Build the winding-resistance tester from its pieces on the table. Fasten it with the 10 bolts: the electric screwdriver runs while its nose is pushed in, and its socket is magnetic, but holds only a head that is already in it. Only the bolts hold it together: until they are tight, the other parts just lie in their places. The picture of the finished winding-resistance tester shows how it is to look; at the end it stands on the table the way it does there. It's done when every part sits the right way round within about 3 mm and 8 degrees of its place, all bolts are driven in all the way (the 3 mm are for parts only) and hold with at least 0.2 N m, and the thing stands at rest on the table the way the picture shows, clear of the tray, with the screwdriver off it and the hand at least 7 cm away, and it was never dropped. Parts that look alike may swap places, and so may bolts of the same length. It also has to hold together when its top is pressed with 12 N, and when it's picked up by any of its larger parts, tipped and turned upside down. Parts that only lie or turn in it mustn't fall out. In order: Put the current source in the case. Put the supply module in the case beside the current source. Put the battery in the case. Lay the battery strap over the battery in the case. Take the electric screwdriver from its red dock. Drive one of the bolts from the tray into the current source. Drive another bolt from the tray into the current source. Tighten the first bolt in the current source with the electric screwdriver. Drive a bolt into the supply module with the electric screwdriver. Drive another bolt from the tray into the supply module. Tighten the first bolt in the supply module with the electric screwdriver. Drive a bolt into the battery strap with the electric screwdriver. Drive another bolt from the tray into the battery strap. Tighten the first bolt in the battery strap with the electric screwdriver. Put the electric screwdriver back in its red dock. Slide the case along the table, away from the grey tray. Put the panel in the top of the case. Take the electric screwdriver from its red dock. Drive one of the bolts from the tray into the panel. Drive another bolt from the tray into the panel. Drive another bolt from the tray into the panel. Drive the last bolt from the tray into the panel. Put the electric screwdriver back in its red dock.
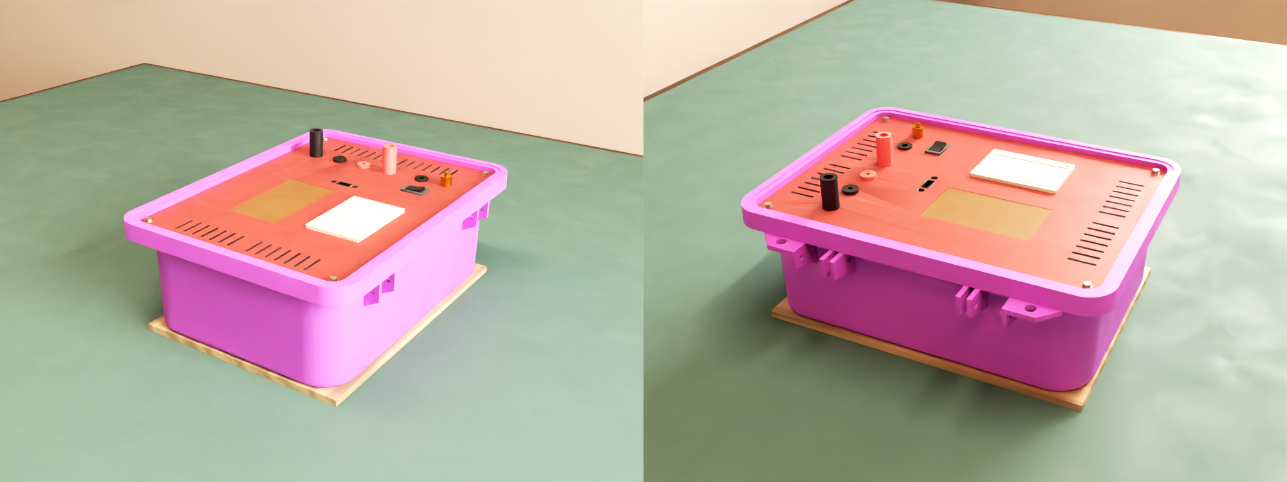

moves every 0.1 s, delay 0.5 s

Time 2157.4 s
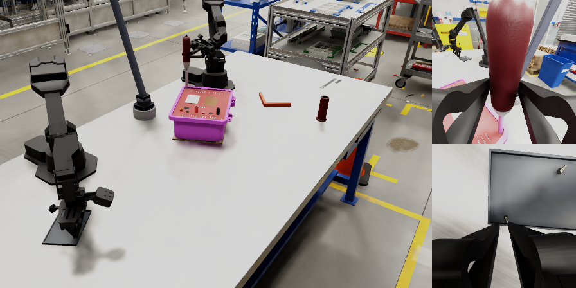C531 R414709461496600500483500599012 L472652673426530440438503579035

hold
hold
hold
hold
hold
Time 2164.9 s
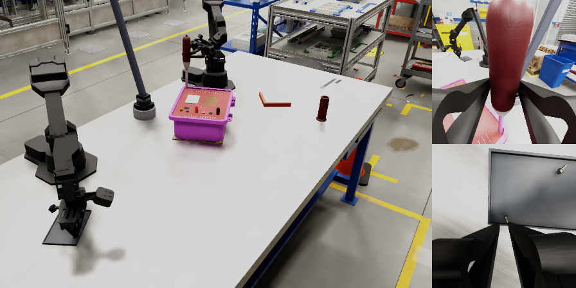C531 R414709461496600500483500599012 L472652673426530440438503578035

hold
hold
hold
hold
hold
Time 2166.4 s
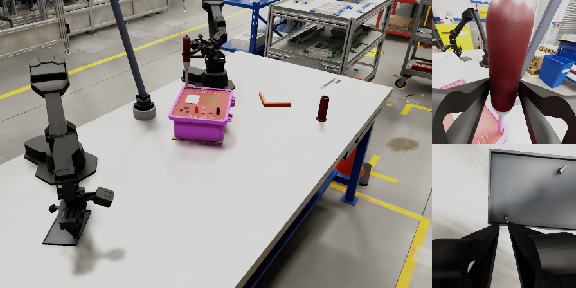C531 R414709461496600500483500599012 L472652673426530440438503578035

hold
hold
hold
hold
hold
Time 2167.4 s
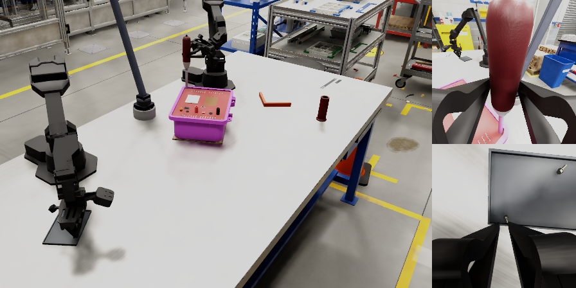C531 R414709461496600500483500599012 L472652673426530440438503578035

hold
hold
hold
hold
hold
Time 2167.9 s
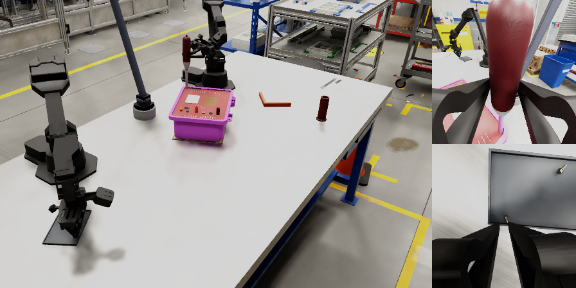C531 R414709461496600500483500599012 L472652673426530440438503578035

hold
hold
hold
hold
hold
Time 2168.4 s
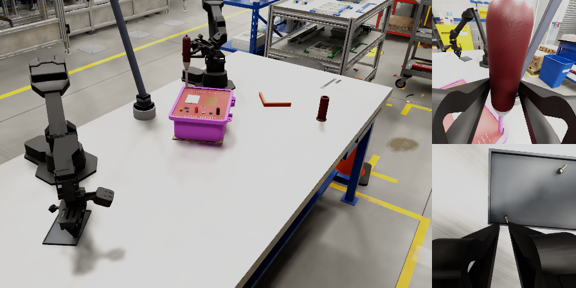C531 R414709461496600500483500599012 L472652673426530440438503578035

hold
hold
hold
hold
hold
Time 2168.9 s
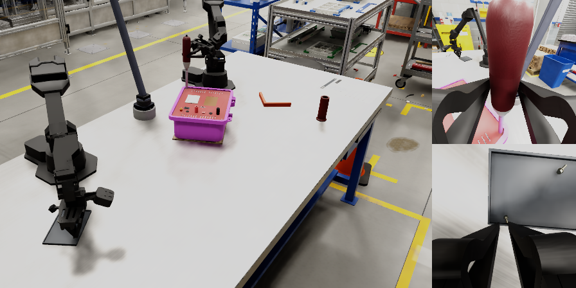C531 R414709461496600500483500599012 L472652673426530440438503578035

hold
hold
hold
hold
hold
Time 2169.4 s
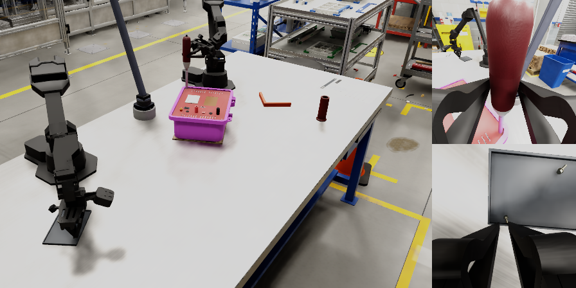C531 R414709461496600500483500599012 L472652673426530440438503578035

hold
L500497501
L500498501
hold
L500498502
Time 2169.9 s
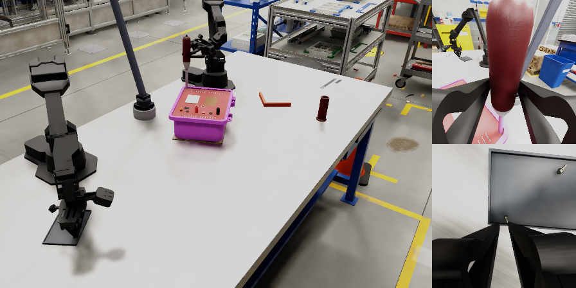C531 R414709461496600500483500599012 L472652673426530440438503578035

hold
hold
hold
hold
hold
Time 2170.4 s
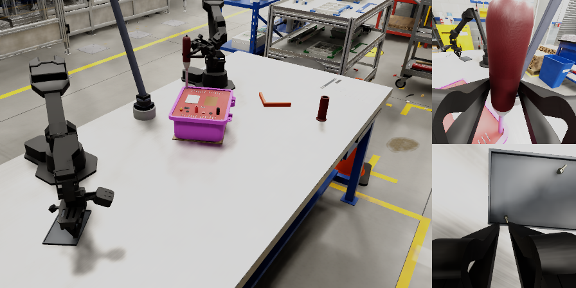C531 R414709461496600500483500599012 L472652673426530440438503578035

hold
hold
hold
hold
hold
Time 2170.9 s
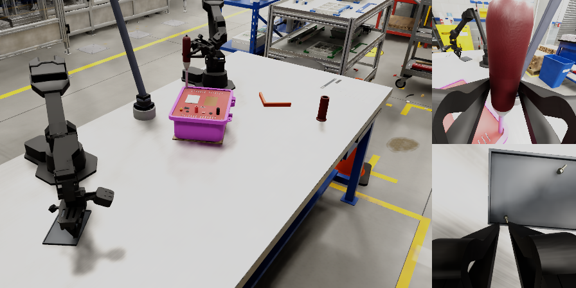C531 R414709461496600500483500599012 L472652673426530440438503578035

hold
hold
hold
hold
hold
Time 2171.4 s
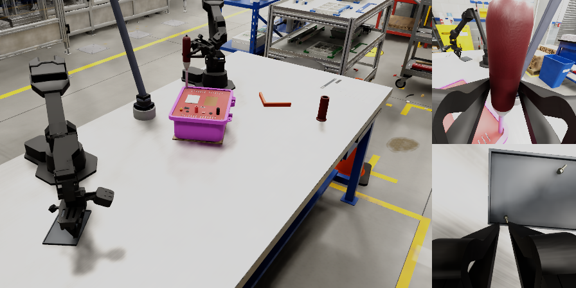C531 R414709461496600500483500599012 L472652673426530440438503578035

hold
hold
hold
hold
hold
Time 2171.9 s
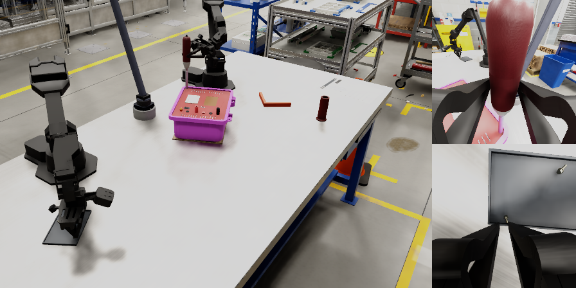C531 R414709461496600500483500599012 L472652673426530440438503578035

hold
hold
hold
hold
hold
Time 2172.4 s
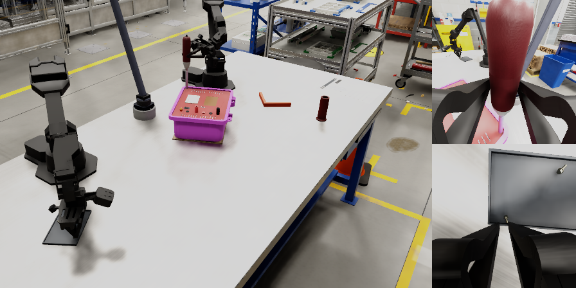C531 R414709461496600500483500599012 L472652673426530440438503578035

hold
hold
hold
hold
hold
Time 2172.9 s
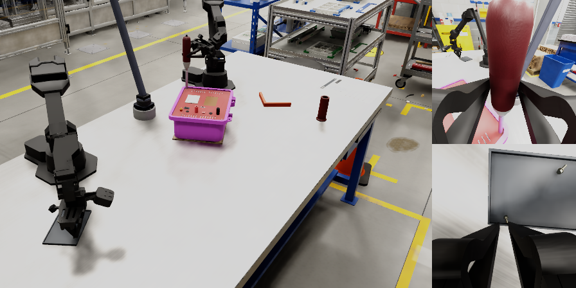C531 R414709461496600500483500599012 L472652673426530440438503578035

hold
hold
hold
hold
hold
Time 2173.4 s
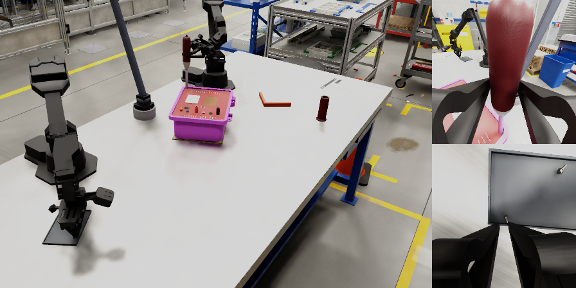C531 R414709461496600500483500599012 L472652673426530440438503578035

hold
hold
hold
hold
hold
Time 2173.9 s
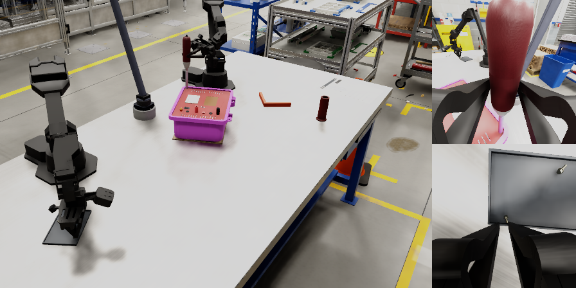C531 R414709461496600500483500599012 L472652673426530440438503578035

hold
hold
hold
hold
hold
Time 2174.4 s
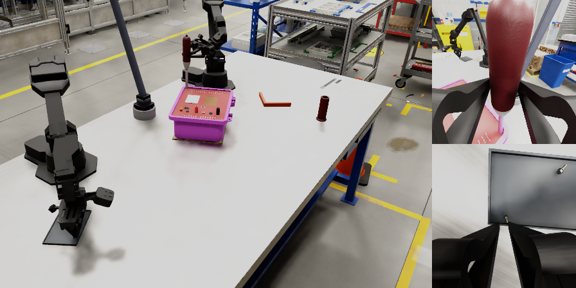C531 R414709461496600500483500599012 L472652673426530440438503578035

hold
hold
hold
hold
hold
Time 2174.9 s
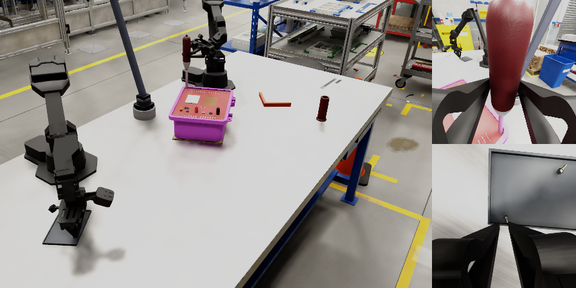C531 R414709461496600500483500599012 L472652673426530440438503578035

hold
hold
hold
hold
hold
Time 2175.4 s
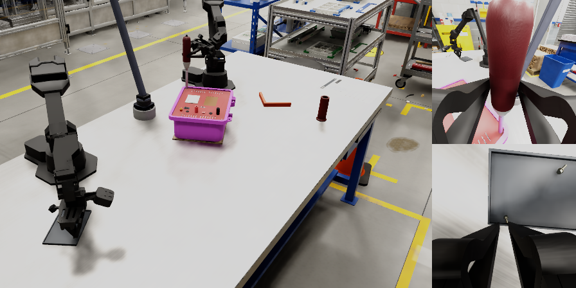C531 R414709461496600500483500599012 L472652673426530440438503578035

hold
hold
hold
hold
hold
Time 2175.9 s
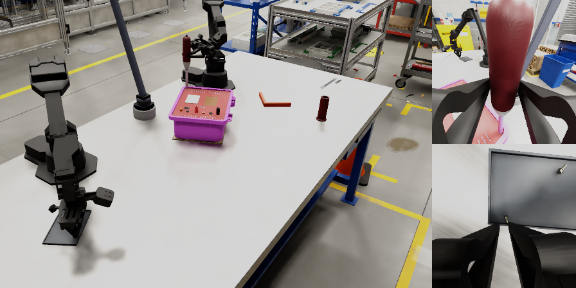C531 R414709461496600500483500599012 L472652673426530440438503578035

hold
hold
hold
hold
hold
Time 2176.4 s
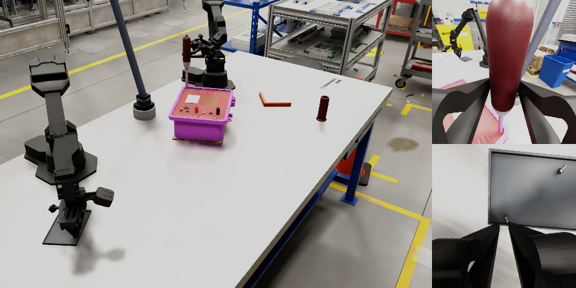C531 R414709461496600500483500599012 L472652673426530440438503578035

hold
hold
hold
hold
hold
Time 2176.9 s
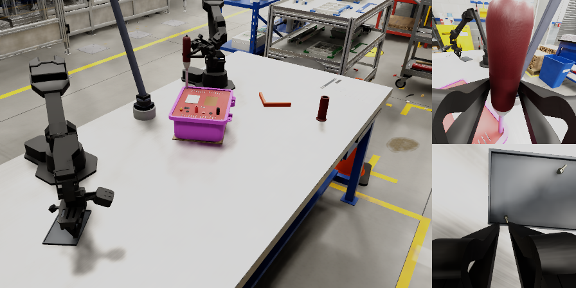C531 R414709461496600500483500599012 L472652673426530440438503578035

hold
hold
hold
hold
hold
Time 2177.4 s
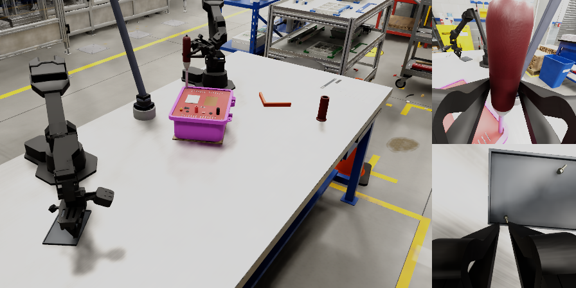C531 R414709461496600500483500599012 L472652673426530440438503578035

hold
hold
hold
hold
hold
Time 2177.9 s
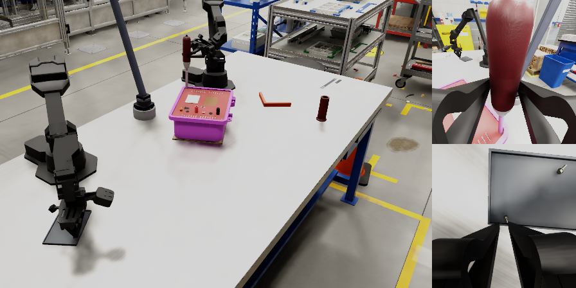C531 R414709461496600500483500599012 L472652673426530440438503578035

hold
hold
hold
hold
hold
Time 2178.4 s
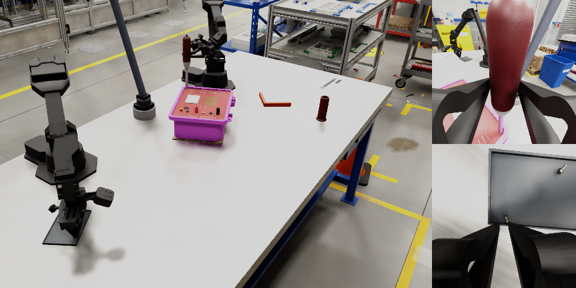C531 R414709461496600500483500599012 L472652673426530440438503578035

hold
hold
hold
hold
hold
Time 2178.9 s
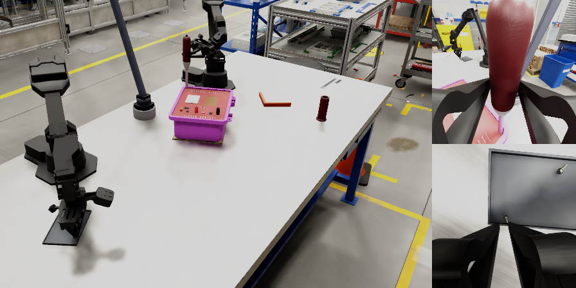C531 R414709461496600500483500599012 L472652673426530440438503578035

hold
hold
hold
hold
hold
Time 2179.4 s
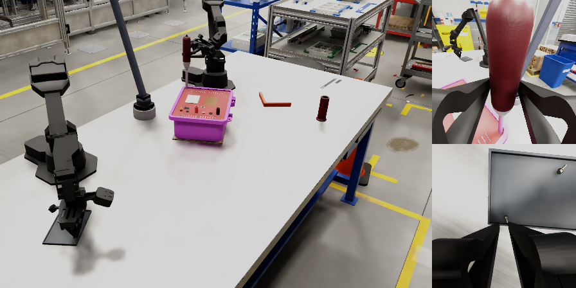C531 R414709461496600500483500599012 L472652673426530440438503578035

hold
hold
hold
hold
hold
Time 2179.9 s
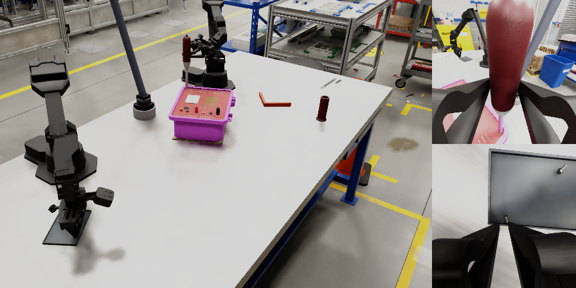C531 R414709461496600500483500599012 L472652673426530440438503578035

hold
hold
hold
hold
hold
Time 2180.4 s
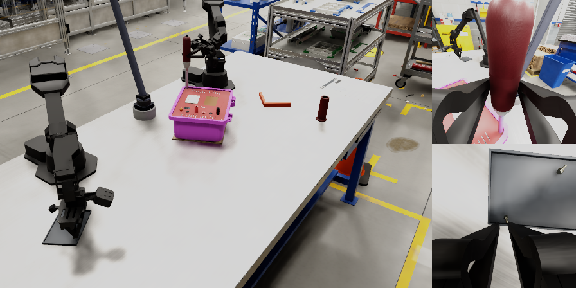C531 R414709461496600500483500599012 L472652673426530440438503578035

hold
hold
hold
hold
hold
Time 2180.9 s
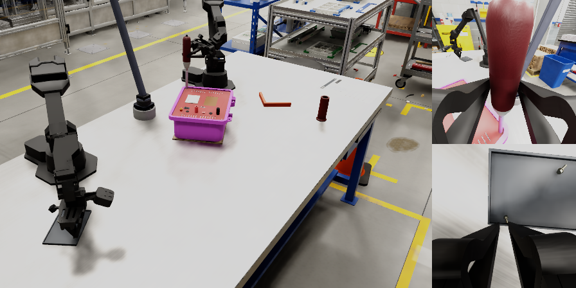C531 R414709461496600500483500599012 L472652673426530440438503578035

hold
hold
hold
hold
hold
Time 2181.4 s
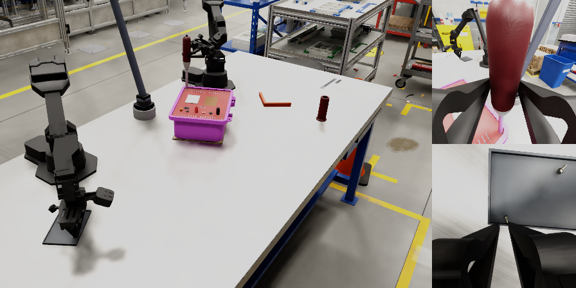C531 R414709461496600500483500599012 L472652673426530440438503578035

hold
hold
hold
hold
hold
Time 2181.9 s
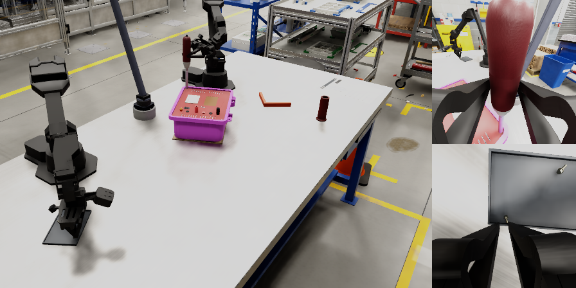C531 R414709461496600500483500599012 L472652673426530440438503578035

hold
hold
hold
hold
hold
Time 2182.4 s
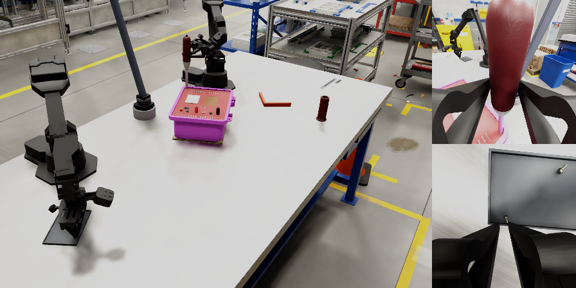C531 R414709461496600500483500599012 L472652673426530440438503578035

hold
hold
hold
hold
L500499501
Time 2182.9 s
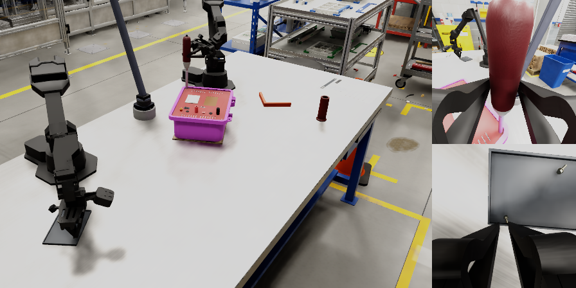C531 R414709461496600500483500599012 L472652673426530440438503578035

hold
L501499502
hold
L502500502
hold
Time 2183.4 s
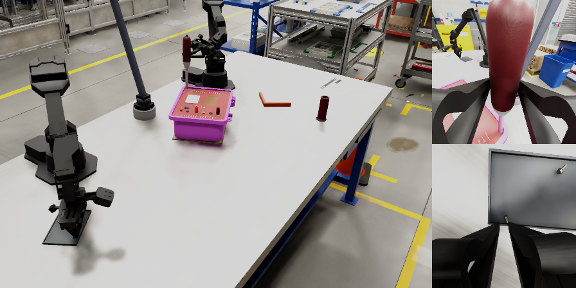C531 R414709461496600500483500599012 L472652673426530440438503578035

hold
hold
hold
hold
hold
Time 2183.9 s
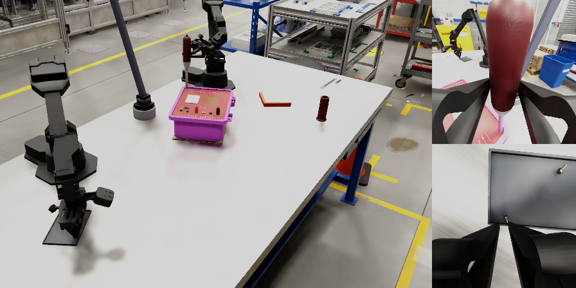C531 R414709461496600500483500599012 L472652674426530440438503578035

hold
hold
hold
hold
hold
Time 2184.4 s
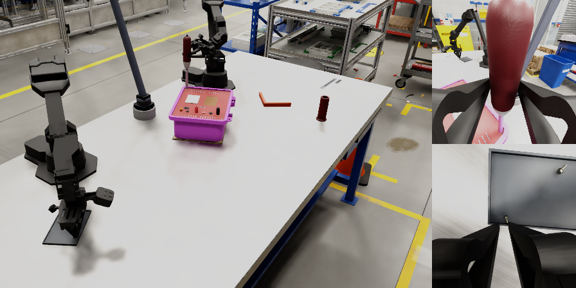C531 R414709461496600500483500599012 L472652674426529440438503578035

hold
hold
hold
hold
hold
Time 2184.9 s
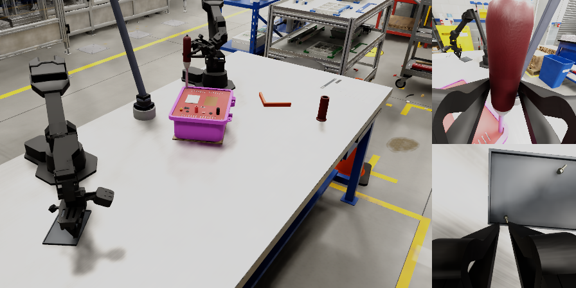C531 R414709461496600500483500599012 L472652674426529440438503578035

hold
hold
hold
hold
hold
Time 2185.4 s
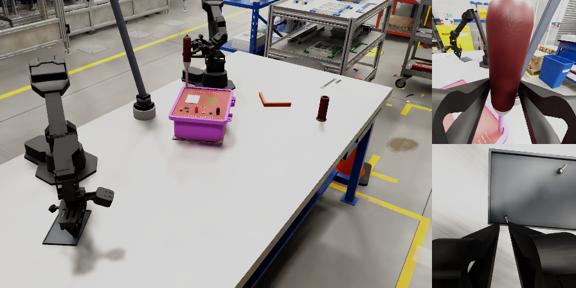C531 R414709461496600500483500599012 L472652674426529440438503578035

hold
hold
hold
hold
hold
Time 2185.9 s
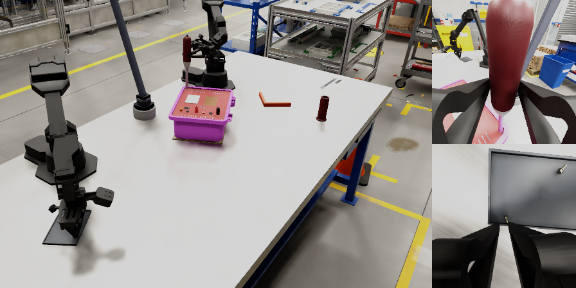C531 R414709461496600500483500599012 L472652674426529440438503578035

hold
hold
hold
hold
hold
